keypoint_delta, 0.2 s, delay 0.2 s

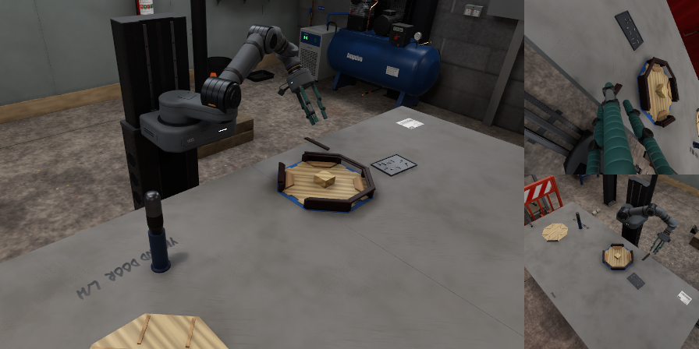R 246 627 1474, 44 74 -51, 52 -67 -53, 48. Base. Camera 715, 2 52 85, 100 -4 0

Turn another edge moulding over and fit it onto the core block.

R543486450426524559466573565
